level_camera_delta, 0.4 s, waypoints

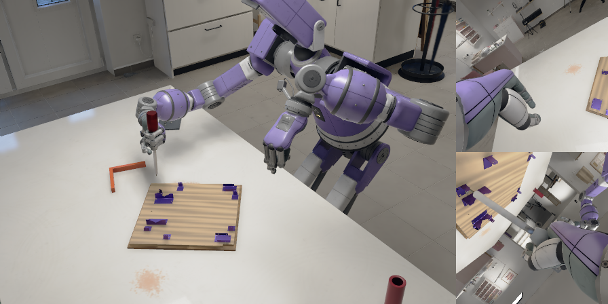R -314 780 1242, -41 -1 -91, 91 9 -40, 0, tips 35 64 102, 20 38 67, 5 38 66, -9 36 60. L 84 664 947, 0 100 0, 68 0 73, 5, tips 15 -32 124, 15 -62 125, 7 -44 74, -10 -41 66. Base. Camera 983, -3 55 84, 100 6 0

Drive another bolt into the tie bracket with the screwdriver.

R495525454504494492500t499501500i501507492m500508494r499509493 L500500500500500500500t500501500m500500500r500500500 B500500500
